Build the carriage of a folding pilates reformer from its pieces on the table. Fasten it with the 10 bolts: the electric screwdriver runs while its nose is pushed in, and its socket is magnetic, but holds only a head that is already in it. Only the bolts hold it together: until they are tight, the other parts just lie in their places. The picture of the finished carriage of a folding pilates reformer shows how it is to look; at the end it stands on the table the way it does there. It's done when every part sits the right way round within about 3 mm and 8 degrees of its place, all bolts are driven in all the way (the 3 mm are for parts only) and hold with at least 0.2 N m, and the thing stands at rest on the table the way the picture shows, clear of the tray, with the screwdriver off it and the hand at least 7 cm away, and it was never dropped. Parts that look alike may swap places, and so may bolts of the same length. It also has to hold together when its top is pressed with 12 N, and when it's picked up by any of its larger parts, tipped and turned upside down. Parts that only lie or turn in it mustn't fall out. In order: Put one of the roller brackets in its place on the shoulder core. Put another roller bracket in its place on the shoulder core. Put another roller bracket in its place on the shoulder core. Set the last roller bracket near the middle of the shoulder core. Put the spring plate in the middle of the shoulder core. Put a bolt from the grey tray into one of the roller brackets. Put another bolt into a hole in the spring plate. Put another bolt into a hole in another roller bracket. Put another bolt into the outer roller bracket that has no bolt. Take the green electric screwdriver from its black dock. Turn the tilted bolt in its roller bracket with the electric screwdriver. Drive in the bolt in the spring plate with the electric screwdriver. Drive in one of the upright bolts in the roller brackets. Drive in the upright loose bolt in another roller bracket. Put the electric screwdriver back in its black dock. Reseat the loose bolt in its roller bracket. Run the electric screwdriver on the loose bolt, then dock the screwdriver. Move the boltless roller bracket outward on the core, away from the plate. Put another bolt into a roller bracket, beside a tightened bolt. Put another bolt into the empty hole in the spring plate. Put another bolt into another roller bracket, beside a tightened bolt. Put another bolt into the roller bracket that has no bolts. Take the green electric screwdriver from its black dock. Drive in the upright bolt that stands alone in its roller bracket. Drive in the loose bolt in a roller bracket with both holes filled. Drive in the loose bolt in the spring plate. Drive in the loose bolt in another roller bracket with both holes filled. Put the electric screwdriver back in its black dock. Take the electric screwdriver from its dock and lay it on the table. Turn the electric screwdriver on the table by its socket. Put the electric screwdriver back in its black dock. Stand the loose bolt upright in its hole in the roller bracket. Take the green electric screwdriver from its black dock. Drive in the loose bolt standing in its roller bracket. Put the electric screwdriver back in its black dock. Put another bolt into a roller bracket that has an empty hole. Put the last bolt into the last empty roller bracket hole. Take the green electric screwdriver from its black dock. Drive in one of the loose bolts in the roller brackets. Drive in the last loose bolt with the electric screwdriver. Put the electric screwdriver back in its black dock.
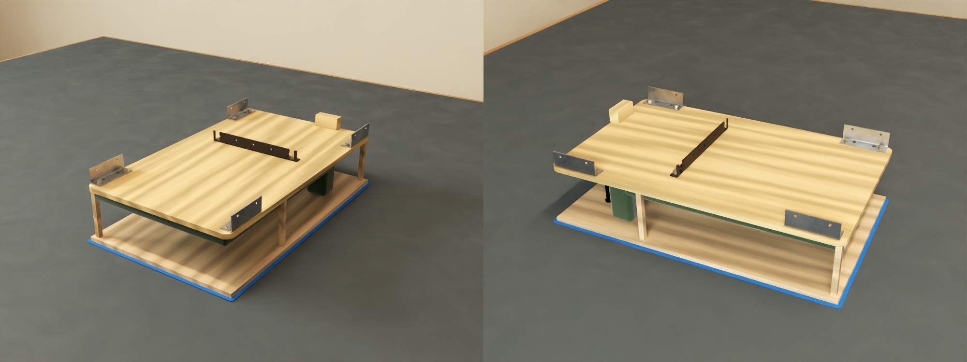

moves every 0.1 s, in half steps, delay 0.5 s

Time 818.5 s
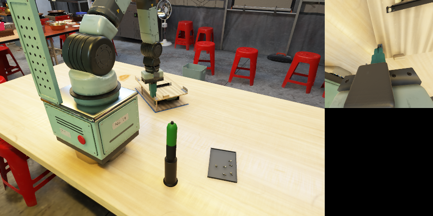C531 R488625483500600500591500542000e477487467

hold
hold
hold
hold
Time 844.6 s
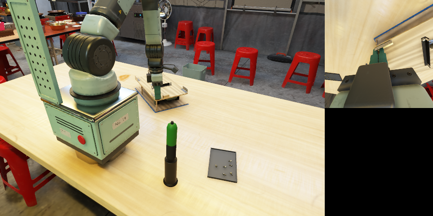C531 R494626479504600496491504600006e482488465

hold
hold
hold
hold
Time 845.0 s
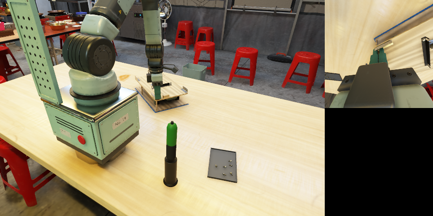C531 R494626479504600496491505600006e482488465

hold
R500500500498492501500
R498500504495452504500
R498500507492414507500
R499500508492420507500
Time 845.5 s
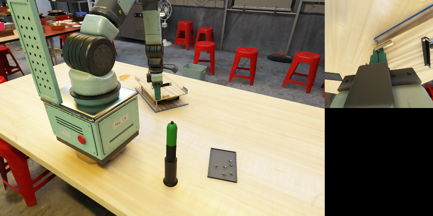C531 R494626479504600495491505600006e482488465

R500500506495448504500e510504496
R501500504500476503500
R501500504501492502500
hold
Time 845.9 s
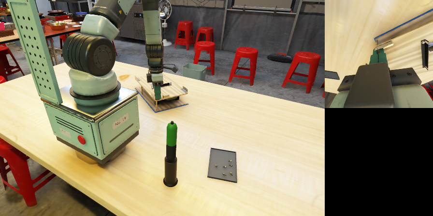C531 R494626480503600494470506595006e485488464

hold
hold
hold
hold
